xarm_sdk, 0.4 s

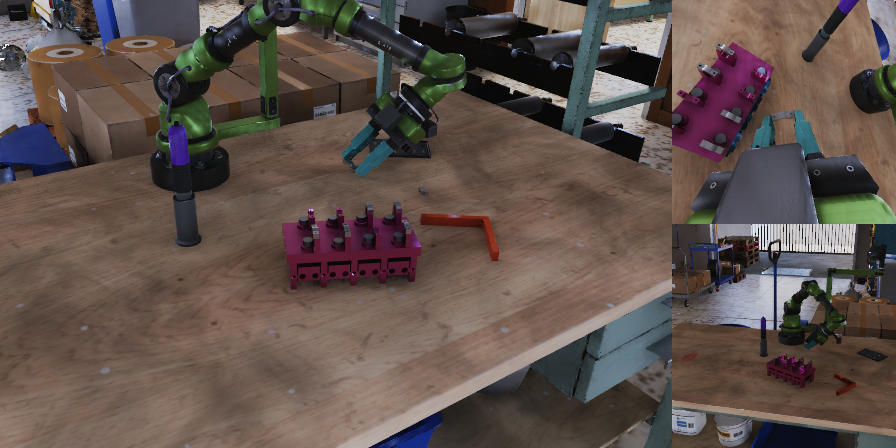R 405 159 156, -24 -67 -70, -89 -13 43, 30. Camera 1270 -463 631, -72 49 -49, 55 84 2
arm.set_servo_cartesian([405.3, 158.7, 155.5, 148.6, -34.9, -62.7])
arm.set_gripper_position(272)

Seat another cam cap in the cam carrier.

arm.set_servo_cartesian([439.8, 127.1, 154.7, 165.7, -43.2, -92.4])
arm.set_gripper_position(236)
